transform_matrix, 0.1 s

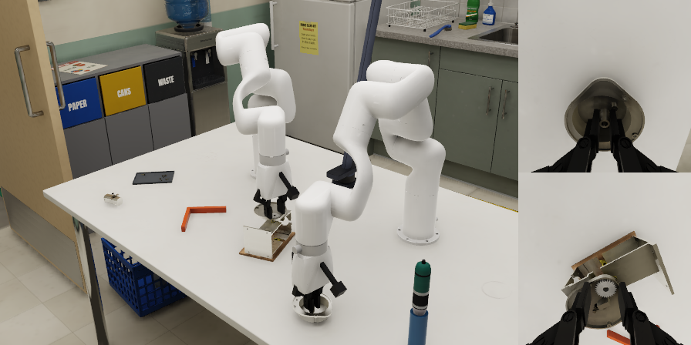R 388 50 125, 0 1 -100, 99 -16 0, 38. L 559 349 45, 0 -1 -100, 99 -11 0, 13. Camera 1446 1161 953, -61 -67 -42, -73 69 -5
right matrix: 0.158 0.987 0.003 0.388 0.987 -0.158 0.006 0.050 0.007 0.002 -1.000 0.125; gripper: 0.038
left matrix: 0.112 0.994 -0.001 0.559 0.994 -0.112 -0.006 0.349 -0.006 0.000 -1.000 0.045; gripper: 0.013

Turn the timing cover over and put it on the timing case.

right matrix: 0.201 0.980 -0.001 0.390 0.978 -0.200 0.058 0.046 0.057 -0.012 -0.998 0.145; gripper: 0.078
left matrix: 0.129 0.992 0.004 0.556 0.990 -0.129 -0.058 0.339 -0.057 0.012 -0.998 0.068; gripper: 0.000
